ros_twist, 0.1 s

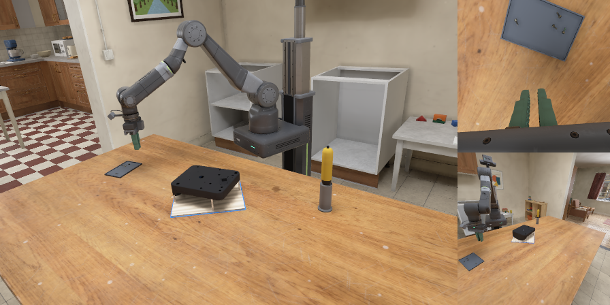R 655 -139 123, 0 1 -100, -55 -83 -1, 11. Base. Camera 958 1207 630, -45 -80 -40, -85 52 -8

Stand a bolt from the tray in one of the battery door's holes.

twist: {linear: {x: 0.083, y: -0.203, z: -0.075}, angular: {x: -0.03, y: 0.08, z: -0.06}}
gripper: {position: 0.011}
cmd_vel: {linear: {x: 0.000, y: 0.000}, angular: {z: 0.00}}
